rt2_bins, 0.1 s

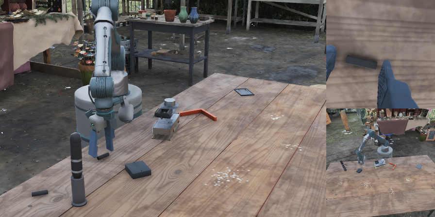R 347 -471 32, -1 10 -99, 25 96 10, 65. Base. Camera 1201 -1588 703, -46 82 -34, 87 49 1

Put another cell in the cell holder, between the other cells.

0 128 128 125 128 128 128 83 128 128 128
